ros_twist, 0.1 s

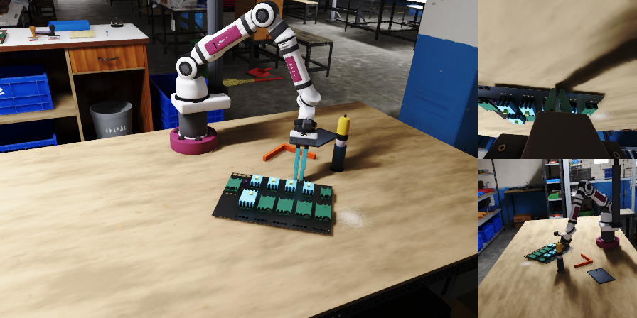R 368 215 20, 40 -30 -86, 60 80 0, 6. Camera 1222 -380 621, -80 37 -47, 41 91 2

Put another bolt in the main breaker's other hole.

twist: {linear: {x: -0.005, y: -0.038, z: 0.079}, angular: {x: 0.25, y: 0.13, z: -0.17}}
gripper: {position: 0.000}
